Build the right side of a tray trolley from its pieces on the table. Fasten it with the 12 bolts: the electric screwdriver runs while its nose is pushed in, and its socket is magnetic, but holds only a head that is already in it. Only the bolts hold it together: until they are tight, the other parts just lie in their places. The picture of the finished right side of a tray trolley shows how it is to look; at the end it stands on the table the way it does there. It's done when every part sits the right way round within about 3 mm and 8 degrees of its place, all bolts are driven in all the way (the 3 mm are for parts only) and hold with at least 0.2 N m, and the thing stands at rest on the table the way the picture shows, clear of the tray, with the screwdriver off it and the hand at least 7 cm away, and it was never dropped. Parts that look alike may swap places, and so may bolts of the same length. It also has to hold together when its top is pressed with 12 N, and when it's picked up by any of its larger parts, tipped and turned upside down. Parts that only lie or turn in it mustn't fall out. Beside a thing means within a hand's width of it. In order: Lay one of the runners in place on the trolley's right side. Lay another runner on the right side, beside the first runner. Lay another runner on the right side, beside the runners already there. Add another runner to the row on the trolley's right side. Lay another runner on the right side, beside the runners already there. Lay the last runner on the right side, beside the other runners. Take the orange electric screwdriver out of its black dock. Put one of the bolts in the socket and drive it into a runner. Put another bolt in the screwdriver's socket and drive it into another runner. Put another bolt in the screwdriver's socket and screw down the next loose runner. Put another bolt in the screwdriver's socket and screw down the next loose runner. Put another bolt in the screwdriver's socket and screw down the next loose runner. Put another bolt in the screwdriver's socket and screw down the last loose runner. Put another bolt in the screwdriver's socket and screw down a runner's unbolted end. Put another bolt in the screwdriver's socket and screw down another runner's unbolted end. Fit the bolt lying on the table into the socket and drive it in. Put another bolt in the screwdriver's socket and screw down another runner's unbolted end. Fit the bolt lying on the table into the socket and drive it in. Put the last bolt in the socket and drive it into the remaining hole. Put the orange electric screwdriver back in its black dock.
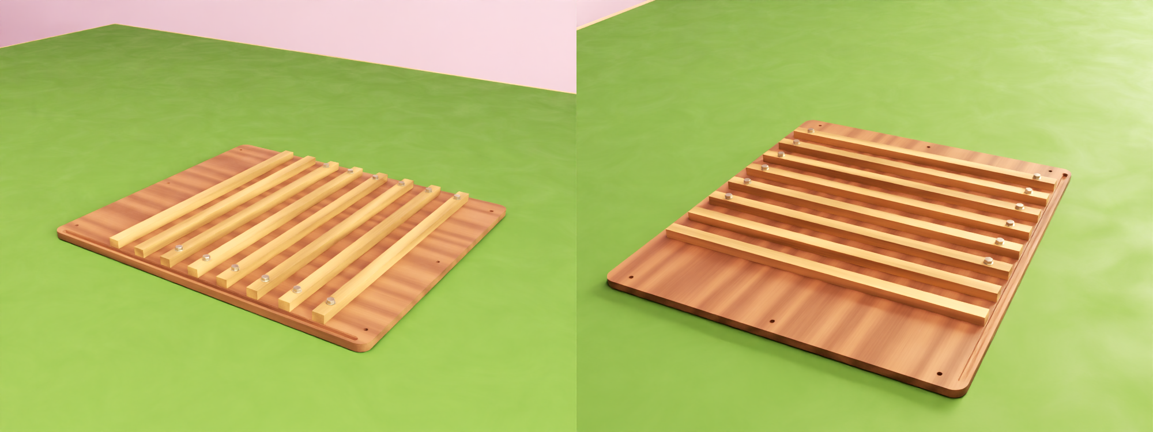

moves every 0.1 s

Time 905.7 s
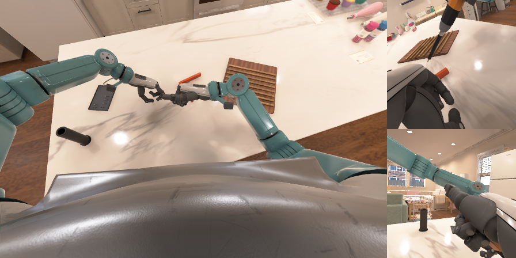C568 R483596307432558454427454551000t567594579i522537562m505534557e573601263 L457623332516594469405506470002t517466606i518440608m506456574e394555284 E496568

R520478544488516512500
R523479544489516511500
R525481544489516510500
R526483545489515510500
R527484545489515510500
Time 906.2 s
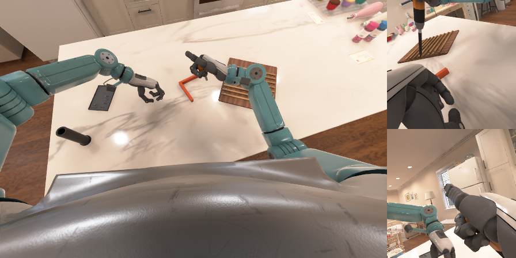C568 R494585329413534466453456576000t567594579i522537562m505534556e573600265 L457623332516594469405506470002t517466606i518440608m506456574e394555284 E496568

R528486544489515509500
R530488544490515509500
R531490543490514509500
R531491543490514509500
R532492542490514508500
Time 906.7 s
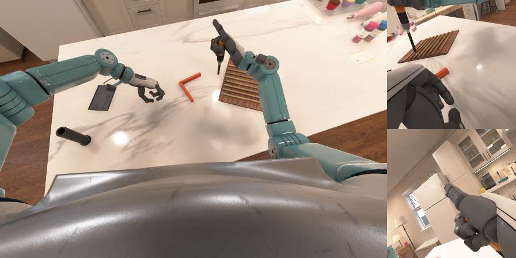C568 R511577356401509488486469594000t567594579i522537562m505535556e572597270 L457623332516594469405506470002t517466606i518440608m506456574e394555284 E496568

R534493541490513508500
R535494540490513508500
R535496538491513508500
R531499534492512507500
R525502528493509505500
